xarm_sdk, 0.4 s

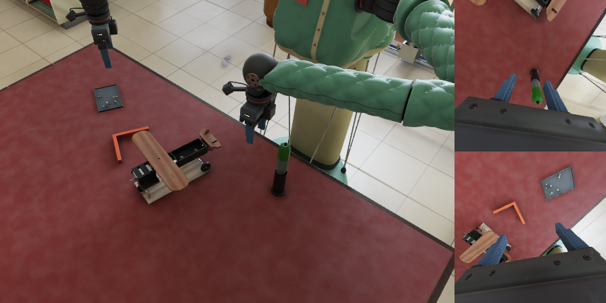R 675 -423 308, 0 0 -100, -64 -77 0, 99. L 605 130 264, 0 0 -100, -99 -15 -1, 56. Camera 1254 583 1057, -51 -44 -74, -65 76 0
right.set_servo_cartesian([675.0, -423.3, 308.3, -179.9, 0.2, -40.0])
right.set_gripper_position(764)
left.set_servo_cartesian([605.1, 130.5, 264.0, -179.7, 0.2, -81.6])
left.set_gripper_position(433)

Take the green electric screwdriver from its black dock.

right.set_servo_cartesian([674.7, -423.5, 308.7, -179.9, 0.2, -40.0])
left.set_servo_cartesian([566.6, 185.6, 279.9, -179.6, 0.1, -76.5])
